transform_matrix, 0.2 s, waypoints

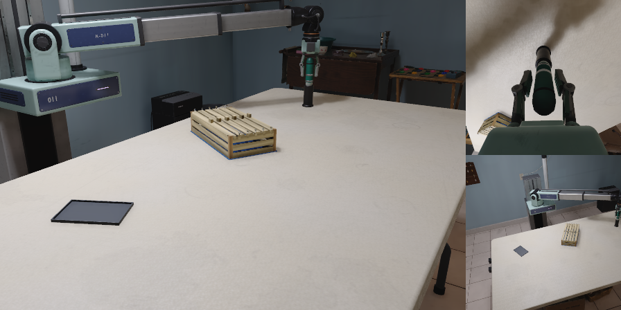R 643 789 140, 0 0 -100, 90 43 0, 43. Base. Camera 1405 -873 449, -53 77 -35, 82 57 -1
matrix: -0.426 0.905 0.003 0.643 0.905 0.426 0.000 0.789 -0.001 0.003 -1.000 0.140; gripper: 0.043
base: 0.000 0.000 0.000

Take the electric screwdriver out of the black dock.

matrix: -0.426 0.905 0.003 0.643 0.905 0.426 0.000 0.789 -0.001 0.003 -1.000 0.131
